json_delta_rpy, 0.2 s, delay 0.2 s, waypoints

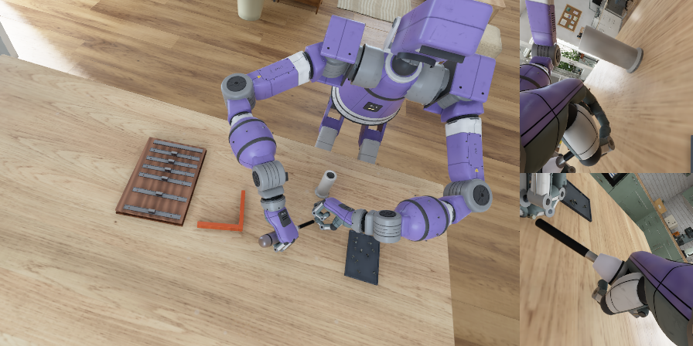R 612 -200 27, 27 -11 -96, 53 85 5, 0, tips 35 62 104, 20 36 70, 5 36 70, -9 32 65. L 491 -107 20, 23 -51 -83, 70 68 -23, 0, tips 17 -40 106, 19 -52 108, 7 -45 63, -11 -43 56. Base. Camera 1021 -255 902, -59 -5 -81, -26 96 13

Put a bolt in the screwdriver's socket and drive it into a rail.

{"right": {"position": {"x": -0.2, "y": 0.1, "z": 1.0}, "rotation": {"roll": 0.0, "pitch": 0.1, "yaw": 0.0}, "thumb": {"thumb_x": -1.0, "thumb_y": 2.7, "thumb_z": -1.5}, "index": {"index_x": 1.4, "index_y": 11.9, "index_z": -11.1}, "middle": {"middle_x": -0.1, "middle_y": 6.1, "middle_z": -14.8}, "ring": {"ring_x": -0.6, "ring_y": 9.0, "ring_z": -12.9}}, "left": {"position": {"x": 5.6, "y": -6.7, "z": 4.4}, "rotation": {"roll": -17.1, "pitch": 3.0, "yaw": -4.3}, "thumb": {"thumb_x": 1.1, "thumb_y": -9.9, "thumb_z": -4.9}, "index": {"index_x": 3.0, "index_y": 10.9, "index_z": -8.0}, "middle": {"middle_x": 0.0, "middle_y": -0.1, "middle_z": 0.0}, "ring": {"ring_x": 0.0, "ring_y": 0.0, "ring_z": -0.7}}, "base": {"forward": -0.6, "left": -0.2, "turn_left": 0.0}}
